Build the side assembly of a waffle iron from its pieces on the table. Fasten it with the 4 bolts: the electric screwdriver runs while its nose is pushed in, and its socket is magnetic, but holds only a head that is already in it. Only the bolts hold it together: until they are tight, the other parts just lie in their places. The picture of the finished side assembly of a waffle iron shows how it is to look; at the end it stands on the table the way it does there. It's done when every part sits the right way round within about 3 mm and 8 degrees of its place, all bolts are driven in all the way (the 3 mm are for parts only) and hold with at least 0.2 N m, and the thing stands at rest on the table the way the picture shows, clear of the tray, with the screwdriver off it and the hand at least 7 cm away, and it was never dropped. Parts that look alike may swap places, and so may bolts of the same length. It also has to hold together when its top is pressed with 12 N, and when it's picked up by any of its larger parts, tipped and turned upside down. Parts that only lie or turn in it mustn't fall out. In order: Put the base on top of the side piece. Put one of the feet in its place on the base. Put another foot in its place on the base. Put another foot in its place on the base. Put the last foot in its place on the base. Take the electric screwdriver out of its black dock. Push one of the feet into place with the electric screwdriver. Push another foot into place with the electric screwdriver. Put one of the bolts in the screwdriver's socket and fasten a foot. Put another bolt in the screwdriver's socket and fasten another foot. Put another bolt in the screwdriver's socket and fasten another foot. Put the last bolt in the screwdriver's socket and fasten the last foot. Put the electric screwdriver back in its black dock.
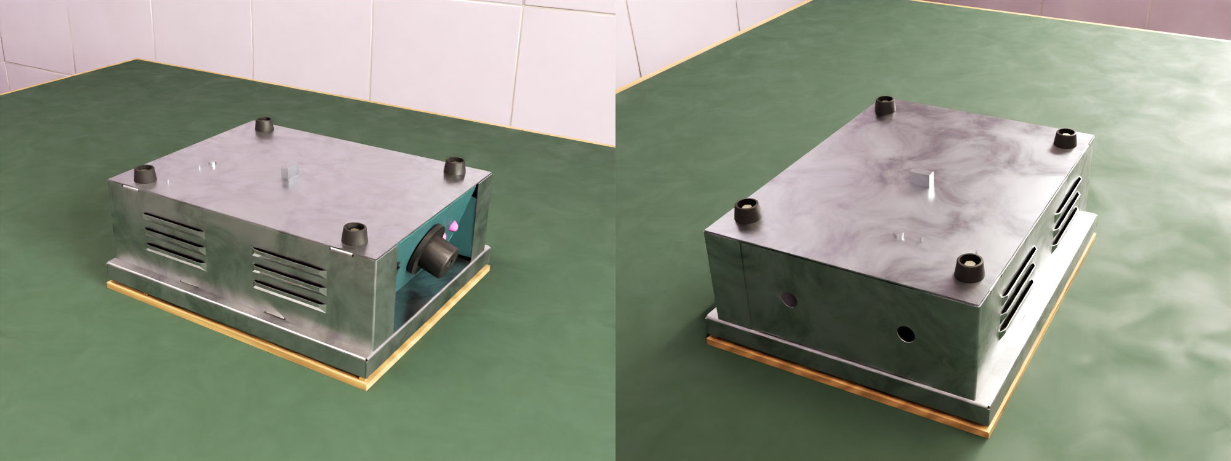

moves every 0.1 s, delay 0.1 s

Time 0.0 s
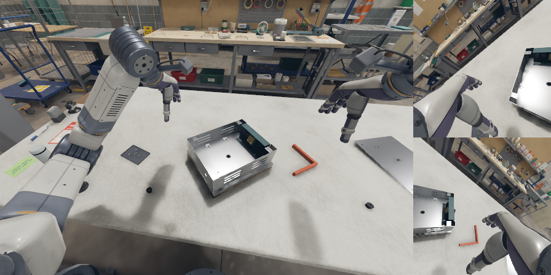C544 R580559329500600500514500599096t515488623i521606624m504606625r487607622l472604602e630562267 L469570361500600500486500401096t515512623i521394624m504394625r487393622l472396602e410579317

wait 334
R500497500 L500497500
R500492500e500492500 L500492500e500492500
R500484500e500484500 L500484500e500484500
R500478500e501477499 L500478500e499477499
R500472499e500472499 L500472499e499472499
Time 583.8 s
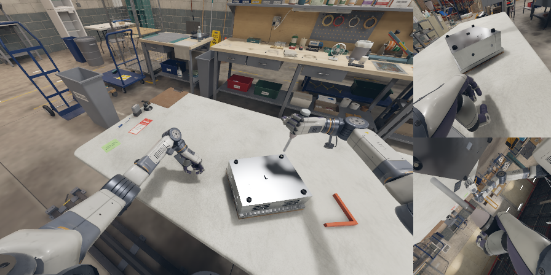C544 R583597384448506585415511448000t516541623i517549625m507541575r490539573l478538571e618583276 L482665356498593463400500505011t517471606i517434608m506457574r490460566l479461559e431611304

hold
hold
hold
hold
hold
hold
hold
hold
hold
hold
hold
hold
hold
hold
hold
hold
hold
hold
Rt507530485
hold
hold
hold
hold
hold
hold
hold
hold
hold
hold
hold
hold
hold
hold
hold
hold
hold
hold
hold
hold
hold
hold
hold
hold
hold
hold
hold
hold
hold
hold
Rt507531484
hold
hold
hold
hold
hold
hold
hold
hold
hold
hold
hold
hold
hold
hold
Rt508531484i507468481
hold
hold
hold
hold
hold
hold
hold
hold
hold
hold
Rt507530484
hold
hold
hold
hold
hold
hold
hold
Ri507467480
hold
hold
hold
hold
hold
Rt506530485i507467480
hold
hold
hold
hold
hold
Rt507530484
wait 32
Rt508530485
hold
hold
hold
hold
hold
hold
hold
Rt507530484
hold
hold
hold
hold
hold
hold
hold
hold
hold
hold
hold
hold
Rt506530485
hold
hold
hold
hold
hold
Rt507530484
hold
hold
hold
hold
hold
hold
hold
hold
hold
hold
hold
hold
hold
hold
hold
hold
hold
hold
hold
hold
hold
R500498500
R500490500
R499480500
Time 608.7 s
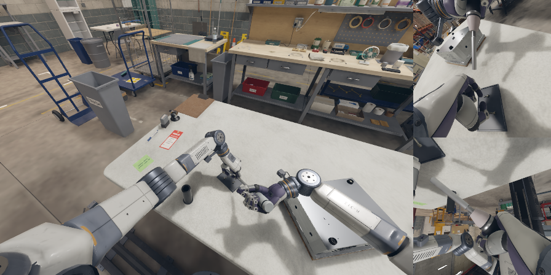C544 R525625309405471509471580447000t516541623i517549625m507541575r490539573l478538571e621603248 L530666354499600497414500551004t518466606i518439607m506457572r490460565l479461558e462605309

R469530464513489496500 L512510499503503499500m500500502r500500501e510492504
R471530464513489496500 L505505500m500499503
R473529467513490496500
R475528470511491496500 L500500500500500499500
R480524477509493497500
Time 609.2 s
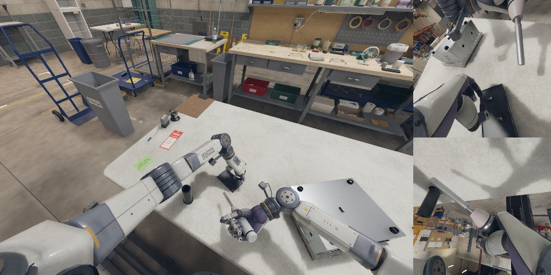C544 R511640291404476487482591462000t516541623i517549625m507541575r490539573l478538571e616610247 L534668354500600500416500554004t518467606i518439608m506456574r490460566l479461559e465603309

R486520482506494497500m500500496
R492513490504496498500
R497506495502498498500
R499501499
hold
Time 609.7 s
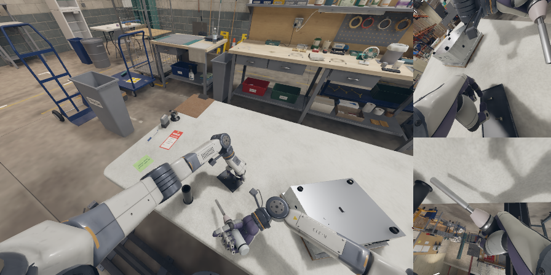C544 R508646286405479479486593466000t516541623i517549625m506541575r490539573l478538571e614612246 L534668354500600500416500554004t518467606i518439608m506456574r490460566l479461559e465603309

R500500500501500499500
hold
R500499500
hold
hold
hold
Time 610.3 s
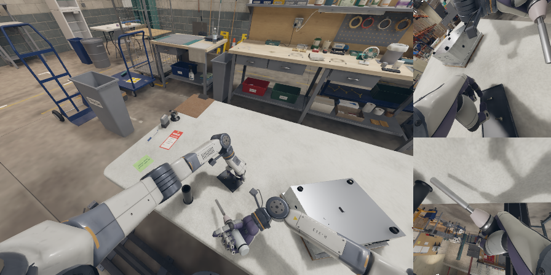C544 R508646286404479479487593467000t516541623i517549625m506541575r490539573l478538571e614612246 L534668354500600500416500554004t518467606i518439608m506456574r490460566l479461559e465603309

hold
R500500500
hold
Rt508530484
hold
hold
hold
hold
hold
hold
hold
hold
hold
hold
Rt507530484
hold
hold
hold
hold
hold
hold
hold
hold
hold
Rt506530484
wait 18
Rt508530484
hold
hold
hold
L500501499
L500502499
L500504498
L500506497500501500500
L500507497e500499501
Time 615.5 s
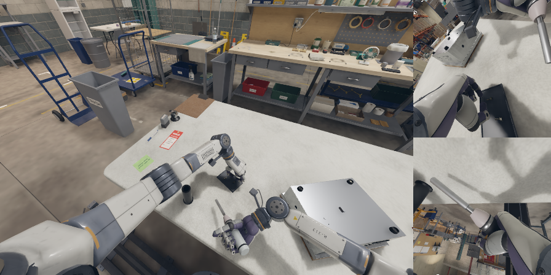C544 R508646286404479479487593467000t516541623i517549625m506541575r490539573l478538571e614612246 L534669353500600500416500554004t518467606i518439608m506456574r490460566l479461559e465603309

L500506498
L499505498
Rt507531484 L500505498
L500506498
L500506499500501500500e502497502
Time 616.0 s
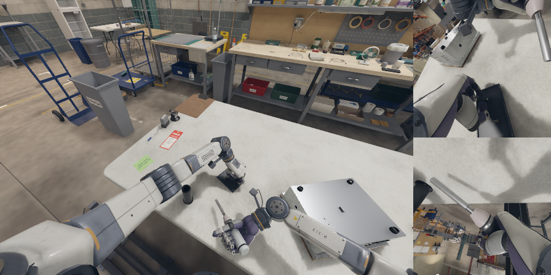C544 R508646286404479479487593467000t516541623i517549625m506541575r490539573l478538571e614612247 L534672352500600500416500555004t518467606i518439608m506456574r490460566l479461559e465603309

L500506499
L500505499
L500504499e501497502
L500504499
L500502501
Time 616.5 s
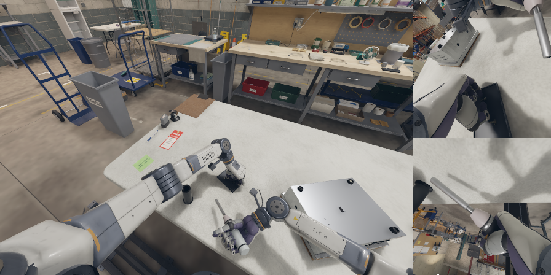C544 R508646286404479479487593467000t516541623i517549625m506541575r490539573l478538571e614612247 L534675351500600500417500555004t518467606i518439608m506456574r490460566l479461559e466602310

L500503500500500500500
L500503500e500497502
L500500500i499499500e500500500
hold
hold
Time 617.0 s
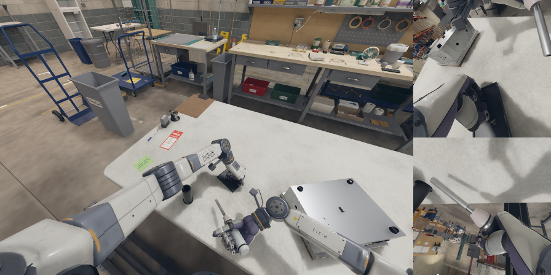C544 R508646286404479479487593467000t516541623i517549625m506541575r490539573l478538571e614612247 L534675352500600500417500555004t518467606i518439608m506456574r490460566l479461559e466602310

hold
hold
hold
hold
Rt506530484
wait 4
Lt500496500i501504500
Lt500498499i500502499m500500499
Lt500496498i501504498m500500497r500499498l500499498
Lt501495497i501505497r500500497l501500497
